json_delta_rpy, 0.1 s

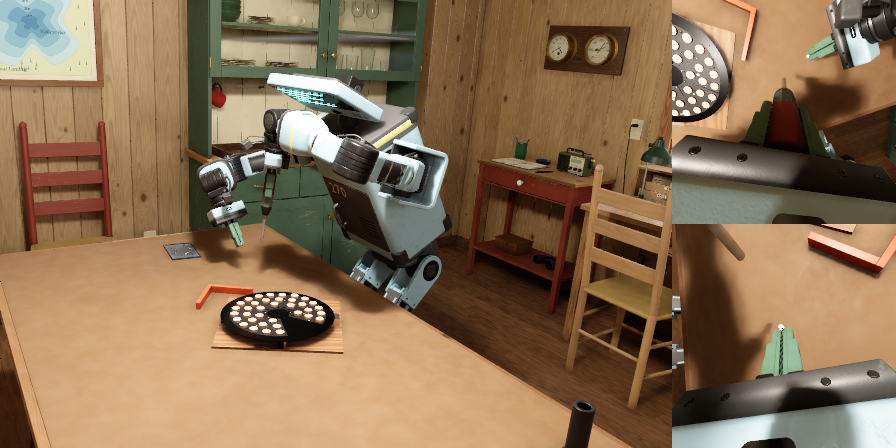R 463 -65 100, -20 50 -84, 98 12 -16, 2. L 425 52 291, 5 -16 -99, -50 -86 12, 32. Base. Camera 1220 1587 719, -54 -79 -29, -84 54 6

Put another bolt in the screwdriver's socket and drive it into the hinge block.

{"right": {"position": {"x": -6.8, "y": 17.5, "z": 2.6}, "rotation": {"roll": 4.0, "pitch": -1.5, "yaw": 1.5}, "grip": 0.00}, "left": {"position": {"x": 0.0, "y": -0.3, "z": 0.1}, "grip": 0.00}}
